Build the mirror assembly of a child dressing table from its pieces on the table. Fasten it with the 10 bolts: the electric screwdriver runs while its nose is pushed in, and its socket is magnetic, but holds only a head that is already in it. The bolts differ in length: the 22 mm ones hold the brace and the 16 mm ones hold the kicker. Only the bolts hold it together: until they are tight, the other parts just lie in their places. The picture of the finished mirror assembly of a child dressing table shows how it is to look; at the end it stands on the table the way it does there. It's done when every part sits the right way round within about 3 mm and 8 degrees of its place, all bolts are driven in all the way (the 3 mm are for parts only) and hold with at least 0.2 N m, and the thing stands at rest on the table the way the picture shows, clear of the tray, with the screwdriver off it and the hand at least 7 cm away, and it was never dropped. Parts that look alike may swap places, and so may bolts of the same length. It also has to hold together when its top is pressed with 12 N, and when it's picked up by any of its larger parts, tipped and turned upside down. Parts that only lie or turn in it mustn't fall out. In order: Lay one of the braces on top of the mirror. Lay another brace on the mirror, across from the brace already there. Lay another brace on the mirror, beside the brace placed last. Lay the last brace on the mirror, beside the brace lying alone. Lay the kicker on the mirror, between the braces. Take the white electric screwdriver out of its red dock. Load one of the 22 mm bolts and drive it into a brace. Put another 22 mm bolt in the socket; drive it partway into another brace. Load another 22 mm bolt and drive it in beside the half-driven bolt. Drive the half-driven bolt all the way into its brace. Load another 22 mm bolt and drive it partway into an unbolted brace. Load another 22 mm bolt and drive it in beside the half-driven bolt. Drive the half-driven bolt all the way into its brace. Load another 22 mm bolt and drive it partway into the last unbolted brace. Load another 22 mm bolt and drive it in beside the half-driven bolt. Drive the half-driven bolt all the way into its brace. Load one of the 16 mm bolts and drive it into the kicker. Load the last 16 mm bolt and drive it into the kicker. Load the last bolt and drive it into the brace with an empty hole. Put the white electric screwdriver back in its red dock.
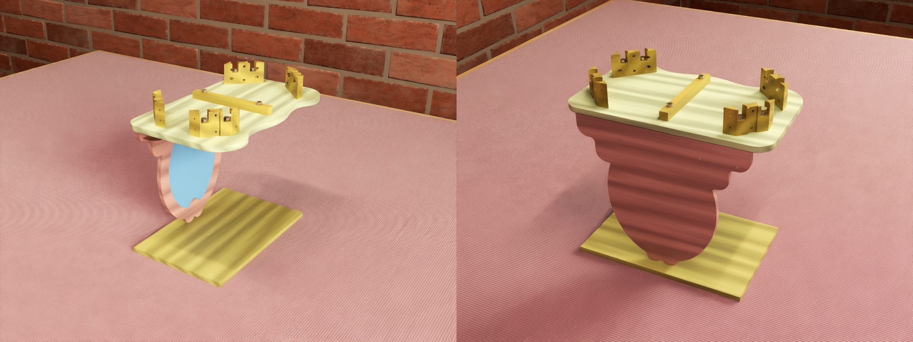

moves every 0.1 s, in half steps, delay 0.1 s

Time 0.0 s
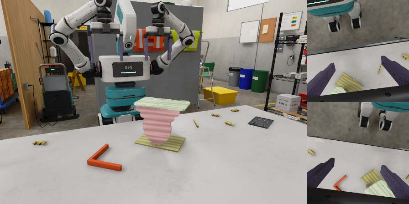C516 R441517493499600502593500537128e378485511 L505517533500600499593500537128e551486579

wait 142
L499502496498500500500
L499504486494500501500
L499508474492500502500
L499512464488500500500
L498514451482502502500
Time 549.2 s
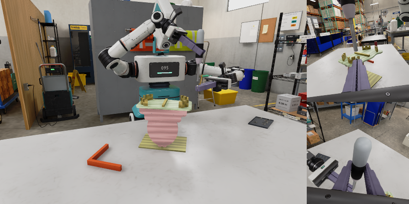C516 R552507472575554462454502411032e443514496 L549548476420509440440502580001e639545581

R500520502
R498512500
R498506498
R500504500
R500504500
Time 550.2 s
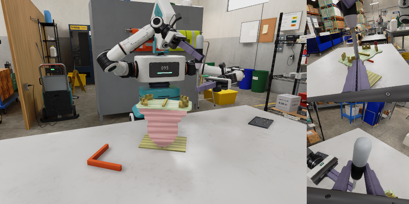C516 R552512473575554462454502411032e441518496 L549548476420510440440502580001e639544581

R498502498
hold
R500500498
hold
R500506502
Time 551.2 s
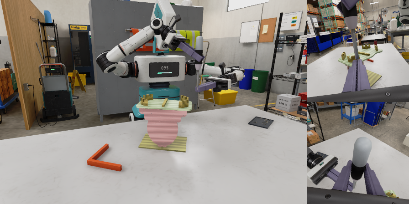C516 R552513472575553462454502411032e440519496 L549549476420510440440502580001e639544580

R500508502
hold
hold
R500508500
R500500500
R500492500
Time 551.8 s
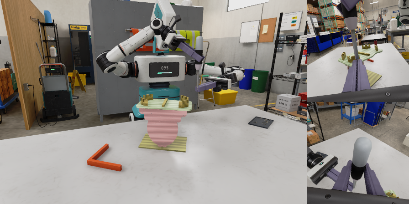C516 R552513472575554462454502411032e440519496 L549548476420510440440502580001e639544580

hold
R500500500
hold
hold
hold
hold
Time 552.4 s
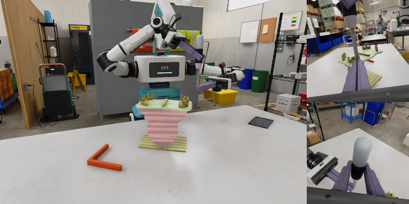C516 R552512472575554462454502411032e441518496 L549548475420510440440502580001e639544580

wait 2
R500500502
R498496502
R498486502
R498474502
R500464502
R500460500
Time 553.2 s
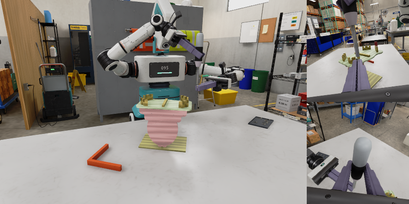C516 R552509473575555462454502411032e442516496 L550547475420509440440502580001e639544580

R500468500
R500478500
R500488500
hold
hold
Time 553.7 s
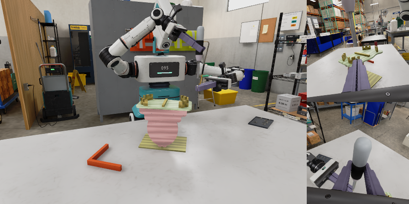C516 R552503473575555462454502411032e444512497 L549548475420509440440502580001e639545581

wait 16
R498504500
R498518500
R498530498
R498532498
R500526502
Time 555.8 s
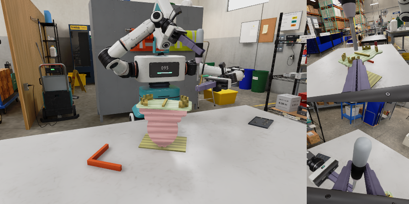C516 R552507472575554462454502411032e442515496 L549548476420509440440502580001e639545581

R500518502
R500510500
R500506498
R500504500
R500502500
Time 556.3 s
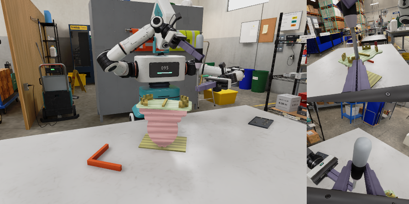C516 R552512472575554462454502411032e441518496 L549548476420509440440502580001e639545581

hold
R500500502
R499500504
hold
R498500500
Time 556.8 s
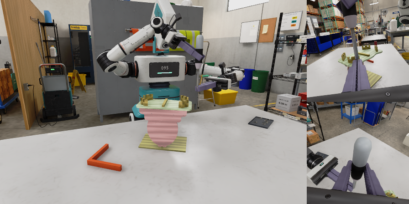C516 R552512473575554462454502411032e441518496 L549548476420509441440502580001e639544580

hold
R500500498
hold
R500502502
R500508502
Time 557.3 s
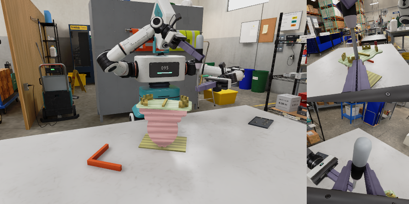C516 R552512472575554462454503411032e441518496 L549548475420510440440502580001e639544580

R498514502
R498516500
R500516498
hold
R500510500
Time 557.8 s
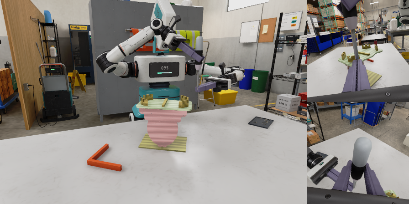C516 R552514472575554462454502411032e440519495 L549549476420510440440501580001e639544580

hold
hold
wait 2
R500508500
R500506500
R502498500
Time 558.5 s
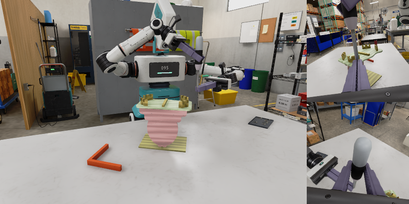C516 R552513472575554462454502411032e440519495 L549548476420510440440502580001e639544580

R502494500
hold
hold
hold
hold
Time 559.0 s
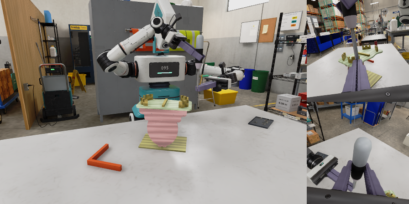C516 R552512472575554462454502411032e441518496 L549548475420510440440502580001e639544580

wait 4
R500500500
R500496500
R498484500
R498470502
R498462502
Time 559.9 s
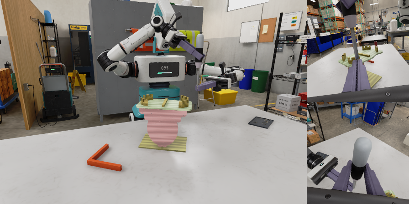C516 R552510472575555463454502411032e442517496 L549547475420509440440502580001e639544580

R500460500
R500470500
R498480500
R498490500
hold
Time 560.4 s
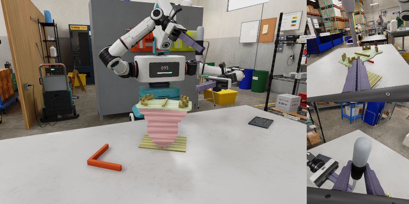C516 R552503472575555462454502411032e444513497 L549548475420509440440502580001e639545581

hold
hold
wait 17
R500502500
R502518500
R502530500
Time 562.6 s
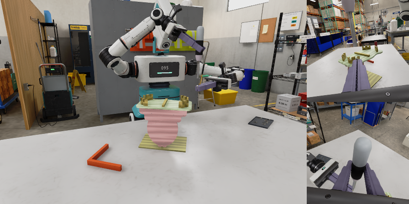C516 R552504472575554462454502411032e444513497 L549548476420509440440502580001e639545581

R500534498
R498528500
R498518502
R498508502
R500506500
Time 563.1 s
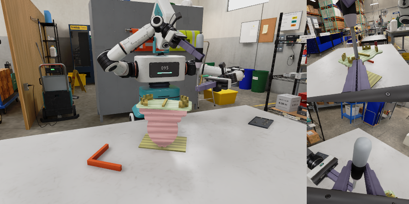C516 R552511472575554462454502411032e442517496 L549548475420509440440502580001e639545581

hold
R500502500
hold
R500500502
hold
R498500502
R496500503
R498500500
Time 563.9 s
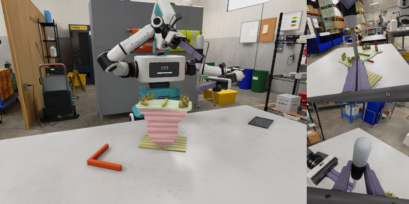C516 R552512472575554462454502411032e441518496 L549548476420509440440502580001e639544581

hold
R500502500
R500504502
R500510500
R500514500
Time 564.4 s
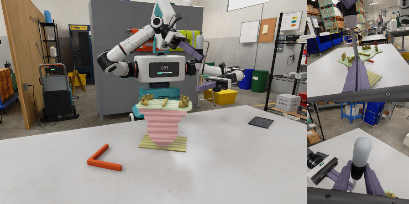C516 R552512472575554462454502411032e441518496 L549548476420510440440502580001e639544580

R500516500
R500514500
R500512500
hold
hold
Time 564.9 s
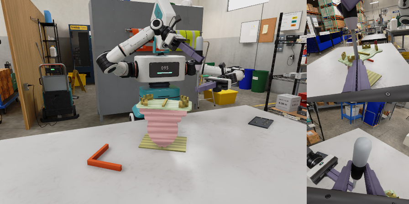C516 R552514472575554462454502411032e440519495 L549549476420510440440502580001e639544580

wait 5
R500508500
R500504500
R500496500e500488502
R500494500
R500498502
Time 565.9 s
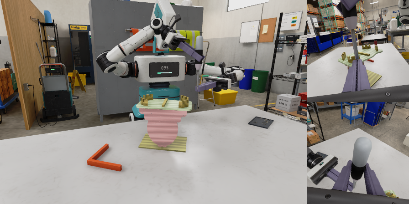C516 R552512472575554462454502411032e440518496 L549548475420510440440502580001e639544580

hold
hold
hold
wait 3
R500500500
R500498500
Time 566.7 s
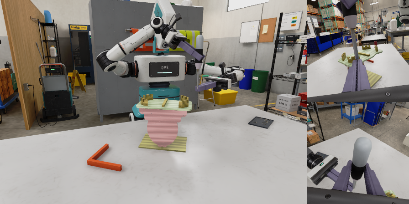C516 R552512472575554462454502411032e441517496 L549548476420510440440502580001e639544581

R500492500
R500480500
R500470502
R498462502
R498464500
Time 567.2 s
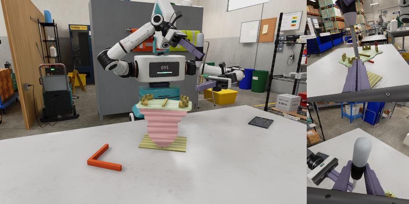C516 R553509472575555463454502411032e442515496 L549547475420509440440502580001e639544581

R500472498
R500482500
hold
hold
hold
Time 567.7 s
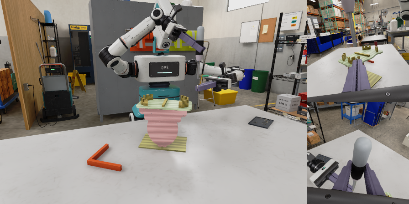C516 R552503472575555462454502411032e444512497 L549548475420509440440502580001e639544581

R500498500
hold
hold
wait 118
L500502502498500502500
L500500502497500505500
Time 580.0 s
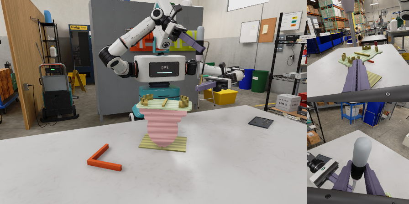C516 R552503472575555462454502411032e444512497 L549548476420509440440502580001e639544581

L500500500495500507500
L498498498493500507500
L498498498494500509500
L498498500494500509500
L500500500493500507500
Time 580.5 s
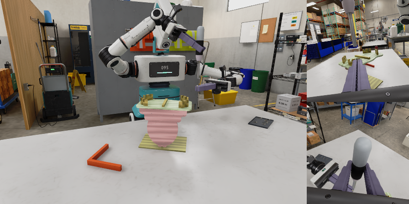C516 R552503472575555462454502411032e444512497 L549548475420500440440501580001e638551581

L500500500495500507500
L500500498497500505500
hold
L500500500
hold
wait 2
